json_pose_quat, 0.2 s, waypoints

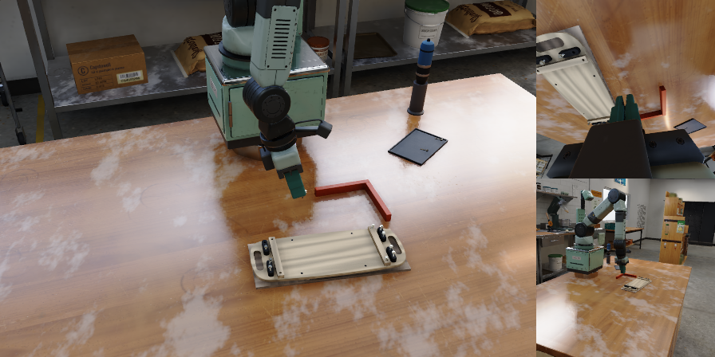R 345 -37 858, 5 28 -96, -98 18 0, 6. Camera 1178 -361 1541, -77 24 -59, 30 95 0
{"arm": {"position": [0.345, -0.037, 0.858], "rotation": [0.112, -0.634, 0.760, 0.093], "gripper": 0.006}}

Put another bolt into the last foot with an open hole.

{"arm": {"position": [0.365, -0.074, 0.848], "rotation": [0.149, -0.568, 0.802, 0.109], "gripper": 0.005}}
